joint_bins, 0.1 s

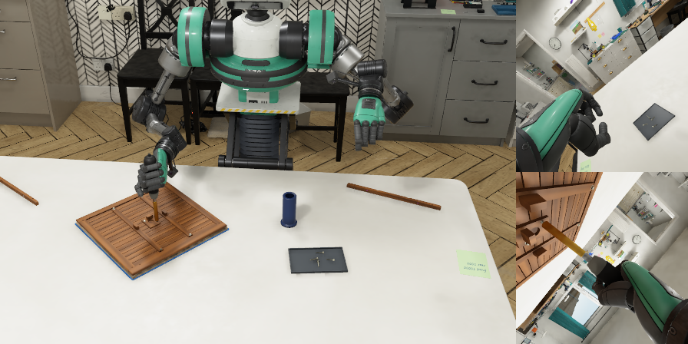R joints 14 32 -21 114 -33 -47 -30, 592 -291 164, 66 -75 -6, 74 66 -10, 0, tips 35 65 102, 20 38 69, 6 35 69, -9 30 65, -22 29 63. L joints 38 48 -4 116 46 -82 18, 558 303 284, 27 -3 -96, -96 9 -28, 4, tips 17 -33 107, 18 -61 108, 6 -43 74, -10 -40 66, -21 -39 59. Torso joints 232. Base. Camera 1854 163 1027, -84 -8 -53, -9 100 0

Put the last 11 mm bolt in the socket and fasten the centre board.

128 128 128 128 128 128 128 0 128 128 128 128 128 128 128 128 128 128 128 128 128 128 128 128 128 128 128 128 128 128 12 128 128 128 128 128 128 128 128 128 128 128 128 128 128 128 128 128 128 128
